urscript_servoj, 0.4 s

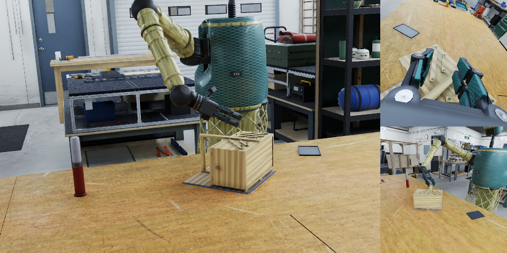R joints 121 24 21 91 40 -54 47, 794 -71 240, -7 89 -45, 99 10 4, 51. Torso joints 673. Base. Camera 2573 -240 626, -97 0 -22, 1 100 -5
servoj([2.1166, 0.4232, 0.3658, 1.5962, 0.6972, -0.9376, 0.8198])
rq_move(140)
set_torso([0.673])
set_base([0.000, 0.000, 0.0000])

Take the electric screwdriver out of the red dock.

servoj([2.2530, 0.2357, 0.2356, 1.5955, 0.6101, -0.8739, 0.9984])
rq_move(70)
set_base([0.000, 0.000, 0.0004])
